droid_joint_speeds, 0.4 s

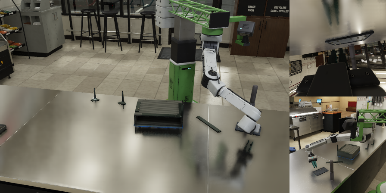R joints 35 77 -101 57 140 -90 69, 845 34 53, -47 69 -54, -81 -58 -3, 11. Torso joints 370. Base. Camera 1940 -1019 965, -85 28 -45, 32 95 -1

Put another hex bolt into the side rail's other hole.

[-0.04, -0.08, 0.03, -0.13, -0.03, -0.03, 0.01, 0.88, -0.001, 0.000, 0.000, 0.000]
